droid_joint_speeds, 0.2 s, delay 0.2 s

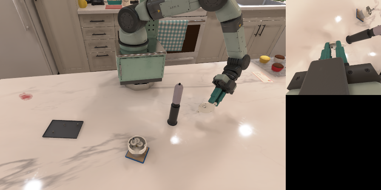R joints -51 63 14 91 -62 73 106, 364 283 106, 47 -63 -62, -19 -76 62, 16. Camera 847 -150 596, -76 16 -63, 19 98 2

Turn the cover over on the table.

[-0.18, -0.02, -0.15, 0.03, -0.04, -0.08, 0.78, 0.94]
